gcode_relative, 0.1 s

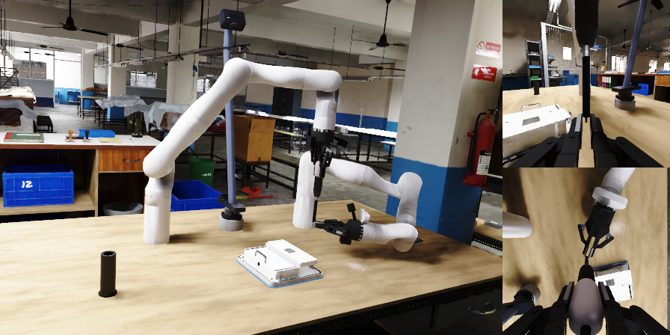R 328 169 309, 0 0 -100, 98 -18 0, 34. L 342 190 109, -50 -86 7, -87 50 -1, 10. Camera 1456 -725 551, -86 47 -18, 47 88 8

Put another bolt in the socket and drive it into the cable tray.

T1 G91 G1 X3.9 Y-4.0 Z4.3 A0.0 B0.0 C0.0 S0.0
T2 G91 G1 X4.3 Y8.3 Z0.2 A0.9 B0.5 C0.0 S9.0
